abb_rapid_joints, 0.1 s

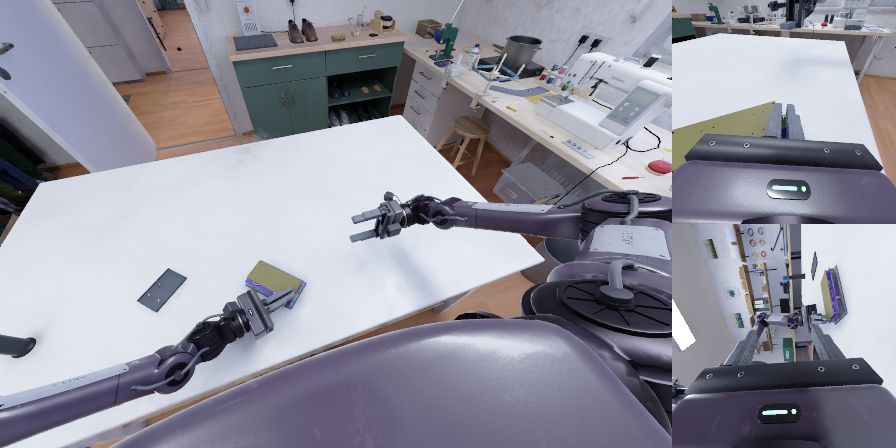R joints 53 71 -93 91 3 70 -37, 432 -187 169, 0 100 1, 0 1 -100, 78. L joints 55 55 -122 106 27 19 -137, 364 29 49, 30 -92 -23, -95 -29 -8, 6. Torso joints 720. Base. Camera 124 -25 662, 56 -19 -81, -33 -95 0
T_ROB_R: MoveAbsJ [52.6,70.7,-92.5,91.2,3.2,69.7,-36.9], vmax, fine, tool0;
T_ROB_R: g_MoveTo 77.6;
T_ROB_L: MoveAbsJ [54.9,55.3,-122.3,106.0,27.5,18.9,-137.4], vmax, fine, tool0;
T_ROB_L: g_MoveTo 5.9;
Set_torso [719.7];
Set_base [0.0,0.0,0.0];

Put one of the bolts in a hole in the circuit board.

T_ROB_L: MoveAbsJ [54.9,55.4,-122.3,106.0,27.4,18.9,-137.4], vmax, fine, tool0;
T_ROB_L: g_MoveTo 19.9;
